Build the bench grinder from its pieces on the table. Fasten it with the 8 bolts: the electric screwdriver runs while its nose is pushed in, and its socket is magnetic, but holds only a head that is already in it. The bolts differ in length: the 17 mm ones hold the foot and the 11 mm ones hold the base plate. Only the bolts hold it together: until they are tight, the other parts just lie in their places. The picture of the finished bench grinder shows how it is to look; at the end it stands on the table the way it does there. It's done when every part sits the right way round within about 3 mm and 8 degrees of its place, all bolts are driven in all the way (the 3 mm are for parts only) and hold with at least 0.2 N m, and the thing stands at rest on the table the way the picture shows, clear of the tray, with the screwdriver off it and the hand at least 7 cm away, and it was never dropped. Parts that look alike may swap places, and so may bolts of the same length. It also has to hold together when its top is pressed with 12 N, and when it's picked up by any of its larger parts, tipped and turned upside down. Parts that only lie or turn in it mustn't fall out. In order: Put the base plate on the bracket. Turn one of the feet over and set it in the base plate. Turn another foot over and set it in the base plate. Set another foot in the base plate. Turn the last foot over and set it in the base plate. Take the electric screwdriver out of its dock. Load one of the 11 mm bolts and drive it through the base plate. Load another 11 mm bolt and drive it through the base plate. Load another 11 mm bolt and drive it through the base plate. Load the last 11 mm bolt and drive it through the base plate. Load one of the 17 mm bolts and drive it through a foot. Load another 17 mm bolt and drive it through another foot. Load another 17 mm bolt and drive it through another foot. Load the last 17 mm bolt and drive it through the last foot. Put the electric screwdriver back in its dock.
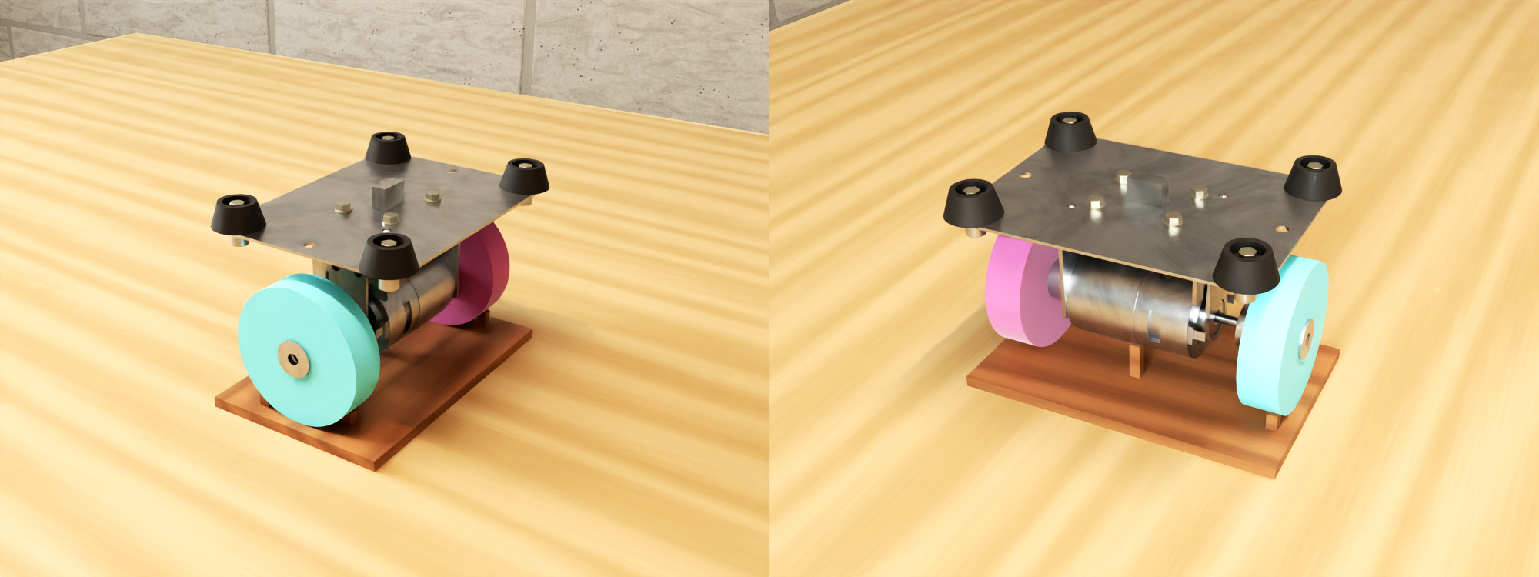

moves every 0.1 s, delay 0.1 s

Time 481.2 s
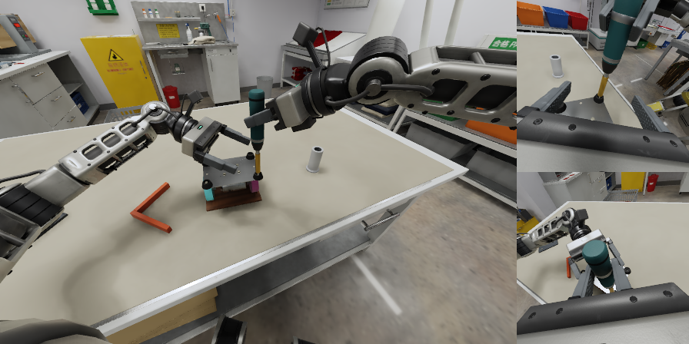C542 R503543337429550549557500582030e604519274 L497567338591534476475500403110e403565296 E513542

R500502500
R500502500
R500502500
hold
R500502500
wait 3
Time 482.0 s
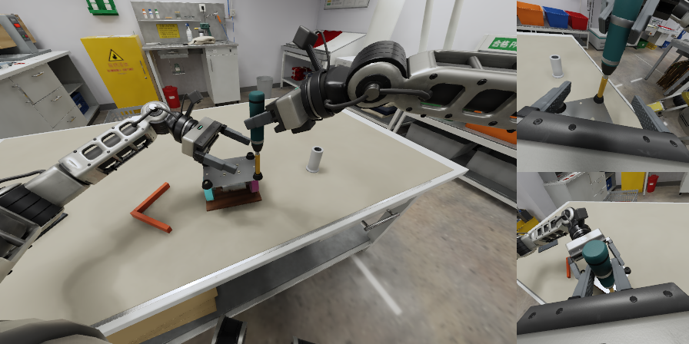C542 R502544337429550549557500582030e604520274 L497567338591534477475500403110e403565296 E513542

hold
hold
hold
hold
hold
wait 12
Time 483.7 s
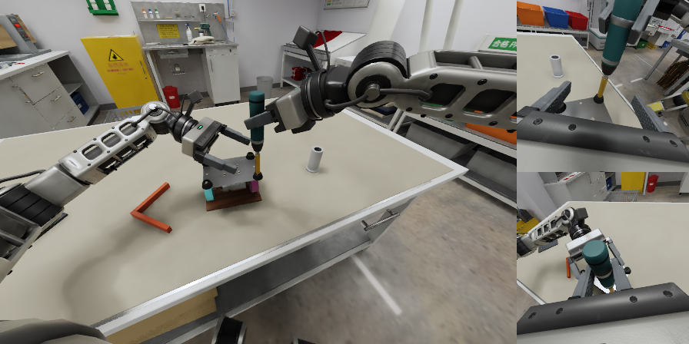C542 R503544337429550549557500582030e604520274 L497567338591534476475500403110e403565296 E513542

hold
hold
hold
hold
hold
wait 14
